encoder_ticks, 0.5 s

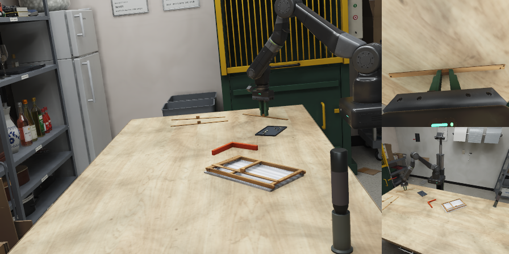R joints 33 62 75 0 42 -79, 496 -365 778, 0 1 -100, 72 -70 -1, 17. Torso joints 479. Base. Camera 593 1990 1312, 12 -96 -24, -99 -10 -11
2428,2757,2905,2049,2530,1146,17,479,0,0,2048

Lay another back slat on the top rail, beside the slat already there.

2414,2705,2927,2048,2560,1160,16,479,0,0,2048
